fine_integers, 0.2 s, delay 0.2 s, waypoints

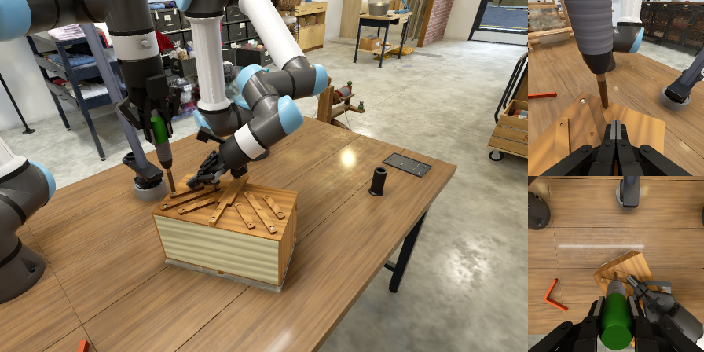R 290 -54 349, -1 1 -100, 0 100 1, 31. L 312 0 200, -53 -63 -57, -77 64 0, 0. Camera 854 -306 619, -58 58 -57, 72 70 -3
29043,-5411,34852,40,-31344,-222,3058,31191,35,19967,9398,-20074,4912,0

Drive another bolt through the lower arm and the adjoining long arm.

29037,-5395,34474,33,-31275,-156,2108,31186,39,19953,9432,-20049,4961,0
